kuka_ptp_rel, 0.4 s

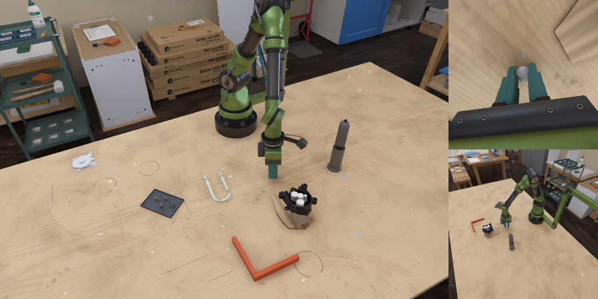R joints -26 24 -36 128 20 40 77, 324 -27 31, 4 4 -100, 86 -51 1, 20. Camera 960 -464 783, -70 30 -65, 42 90 -4

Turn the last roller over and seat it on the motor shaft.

PTP_REL {A1 21.50, A2 -2.30, A3 12.10, A4 4.11, A5 21.45, A6 1.58, A7 -30.78}
GRIP(9.8)
